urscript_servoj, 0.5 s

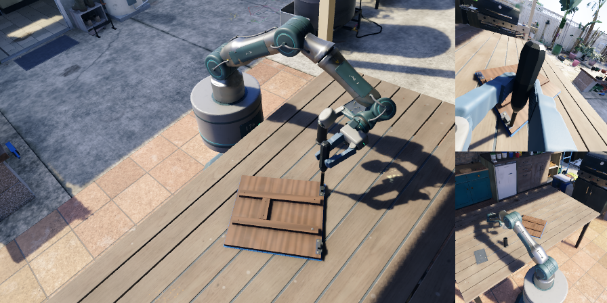R joints -6 55 70 -63 97 -50, 647 -157 923, -27 -92 -30, -96 28 1, 29. Torso joints 58. Base. Camera 1053 -800 1770, -57 40 -72, 69 71 -15
servoj([-0.1044, 0.9588, 1.2302, -1.1025, 1.6916, -0.8669])
rq_move(173)
set_torso([0.058])
set_base([0.000, 0.000, 0.0000])

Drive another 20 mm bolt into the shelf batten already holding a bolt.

servoj([-0.1183, 0.8847, 1.2014, -0.9786, 1.7503, -0.8879])
rq_move(255)
